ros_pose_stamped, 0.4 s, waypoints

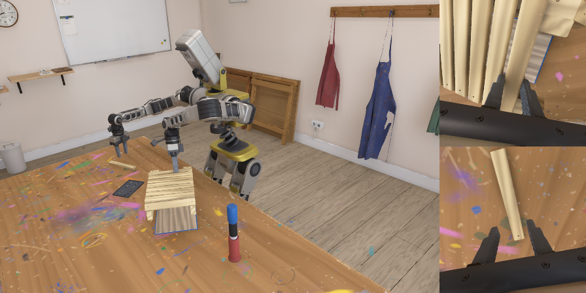R 418 -430 89, 0 0 -100, -92 -38 0, 46. L 377 109 177, 16 28 -95, -50 -80 -33, 27. Base. Camera 992 1244 868, -55 -72 -42, -77 63 -6
right_pose: {position: {x: 0.4179, y: -0.4299, z: 0.0886}, orientation: {x: -0.832, y: 0.555, z: 0.001, w: 0.001}}
right_gripper: {position: 0.0459}
left_pose: {position: {x: 0.3773, y: 0.1095, z: 0.1774}, orientation: {x: -0.948, y: 0.271, z: -0.041, w: 0.160}}
left_gripper: {position: 0.0269}
base: {forward: 0.0000, left: 0.0000, turn_left: 0.000}

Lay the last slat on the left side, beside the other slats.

right_pose: {position: {x: 0.4180, y: -0.4301, z: 0.0882}, orientation: {x: -0.832, y: 0.555, z: 0.001, w: 0.001}}
left_pose: {position: {x: 0.3777, y: 0.1093, z: 0.1782}, orientation: {x: -0.948, y: 0.272, z: -0.044, w: 0.159}}
left_gripper: {position: 0.0419}
